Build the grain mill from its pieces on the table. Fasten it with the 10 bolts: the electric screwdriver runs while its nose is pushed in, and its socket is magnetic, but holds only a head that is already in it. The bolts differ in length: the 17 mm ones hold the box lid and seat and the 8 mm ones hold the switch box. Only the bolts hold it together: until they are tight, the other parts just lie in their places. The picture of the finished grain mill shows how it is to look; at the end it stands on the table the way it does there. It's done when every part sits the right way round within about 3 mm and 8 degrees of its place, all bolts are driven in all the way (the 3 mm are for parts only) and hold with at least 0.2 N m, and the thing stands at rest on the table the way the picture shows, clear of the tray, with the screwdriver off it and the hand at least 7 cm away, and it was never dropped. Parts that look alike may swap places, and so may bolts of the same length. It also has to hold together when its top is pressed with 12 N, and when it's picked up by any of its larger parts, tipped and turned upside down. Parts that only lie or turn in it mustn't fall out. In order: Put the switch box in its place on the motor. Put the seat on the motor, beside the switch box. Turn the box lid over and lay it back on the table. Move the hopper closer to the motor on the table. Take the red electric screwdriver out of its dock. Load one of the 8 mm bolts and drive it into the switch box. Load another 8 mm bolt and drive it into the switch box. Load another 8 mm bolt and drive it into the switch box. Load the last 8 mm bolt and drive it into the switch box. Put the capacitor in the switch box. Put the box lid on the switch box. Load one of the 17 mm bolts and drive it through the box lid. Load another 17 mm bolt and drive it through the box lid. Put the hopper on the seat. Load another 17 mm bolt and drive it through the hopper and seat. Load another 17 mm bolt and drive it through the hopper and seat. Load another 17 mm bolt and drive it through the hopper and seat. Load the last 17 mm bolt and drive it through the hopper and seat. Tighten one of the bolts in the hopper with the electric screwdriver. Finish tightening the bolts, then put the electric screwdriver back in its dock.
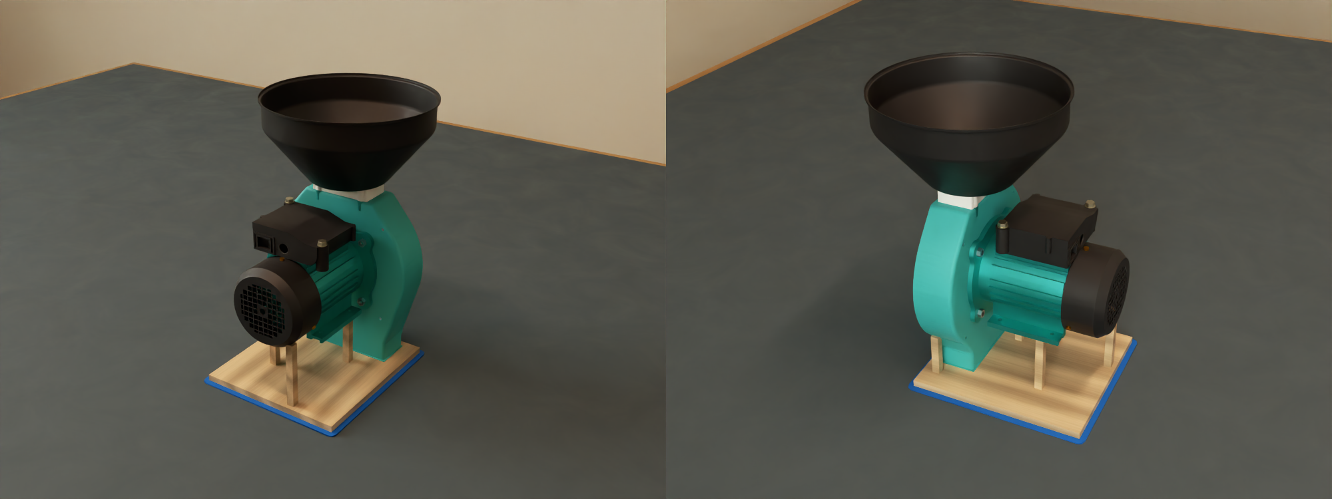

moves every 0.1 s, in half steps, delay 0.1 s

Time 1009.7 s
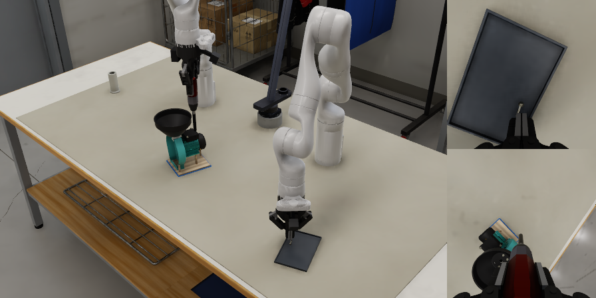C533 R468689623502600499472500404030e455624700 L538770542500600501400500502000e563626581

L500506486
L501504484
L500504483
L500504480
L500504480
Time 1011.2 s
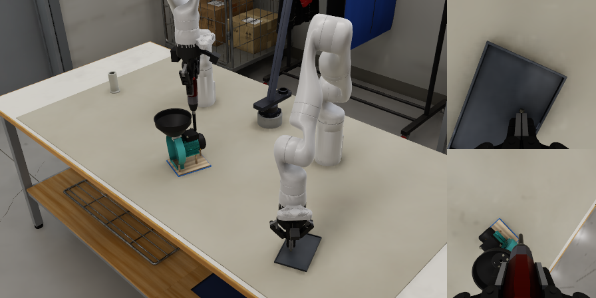C533 R468688623502600499472500404030e455624700 L538771533500600501400500502000e562630578

hold
L501502501
L501498501
L500492503500500500514
L499478501500500500508
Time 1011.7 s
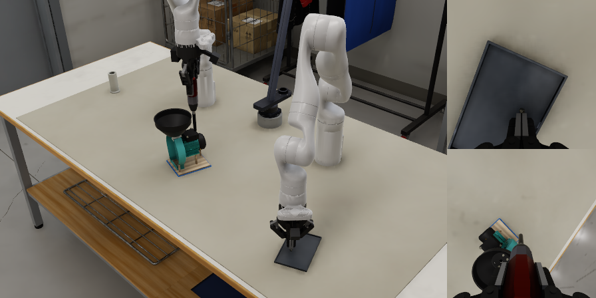C533 R468689623502600499472500404030e455624700 L538771534500600501400500502000e560629579

L499466499500500500512
L499456499
L500452500500500500511
L499452499
L499460499500500500503
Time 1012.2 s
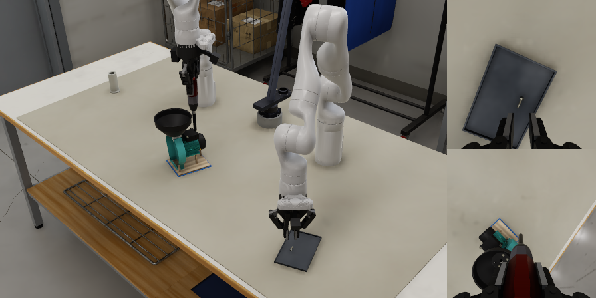C533 R468689623502600500472500404030e455624700 L538761534500600501400500502017e561625583

L500470500
L500478500
hold
L500496500
hold
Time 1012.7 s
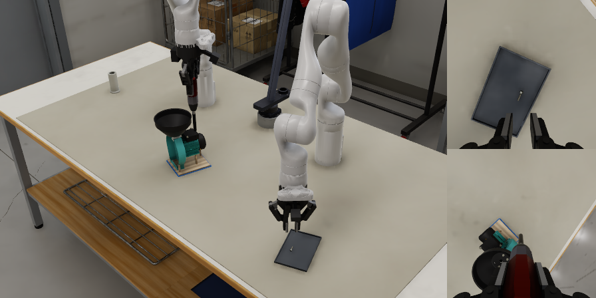C533 R468689623502600499472500404030e455624700 L538755534500600501400500502020e563622587

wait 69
L500502500500502500503
L501504499500506500500
L501510501500514500494
L503514503500522500500
L501518504500528500488
L504520501500532500500
